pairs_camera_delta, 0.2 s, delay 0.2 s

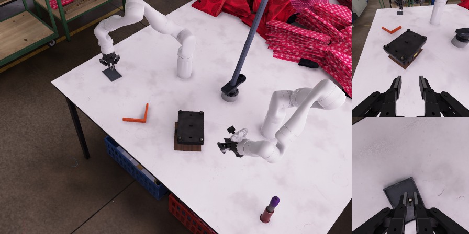R -408 -326 2196, 0 53 85, 96 -24 15, 11. L 234 124 1672, -46 -6 89, 81 -44 39, 37. Camera 1573, 3 -63 -78

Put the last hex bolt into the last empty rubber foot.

R: position x=+25 y=+3 z=-36 rotation rx=-0.8 ry=-12.5 rz=-7.5 grip=-4 | L: position x=+0 y=+0 z=+0
